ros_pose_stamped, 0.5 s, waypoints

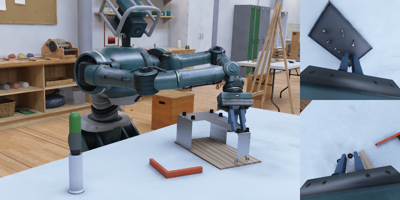R 649 -94 137, 40 -35 -85, -64 -77 2, 23. L 427 300 15, 0 0 -100, 97 -25 0, 12. Base. Camera 1180 -1194 465, -63 75 -20, 76 65 2
right_pose: {position: {x: 0.6486, y: -0.0937, z: 0.1365}, orientation: {x: 0.904, y: -0.325, z: 0.258, w: 0.102}}
right_gripper: {position: 0.0229}
left_pose: {position: {x: 0.4268, y: 0.3004, z: 0.0151}, orientation: {x: -0.792, y: -0.611, z: 0.001, w: 0.000}}
left_gripper: {position: 0.0117}
base: {forward: 0.0000, left: 0.0000, turn_left: 0.000}

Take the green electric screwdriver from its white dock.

right_pose: {position: {x: 0.6486, y: -0.0936, z: 0.1367}, orientation: {x: 0.904, y: -0.325, z: 0.257, w: 0.103}}
left_pose: {position: {x: 0.4266, y: 0.2982, z: 0.0151}, orientation: {x: -0.792, y: -0.611, z: 0.001, w: 0.000}}
left_gripper: {position: 0.0077}
base: {forward: -0.0001, left: 0.0001, turn_left: 0.000}
